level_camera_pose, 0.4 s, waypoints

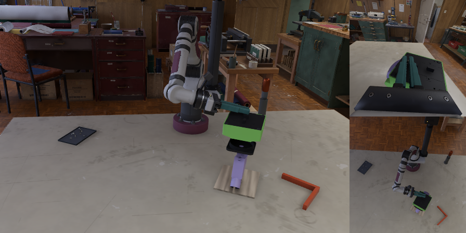R 249 408 998, 98 22 -2, -2 0 -100, 6. Camera 674, 1 40 92, 100 -3 0
R562602499598522498498500400006

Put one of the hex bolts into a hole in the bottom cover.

R563602500598522498498500400000
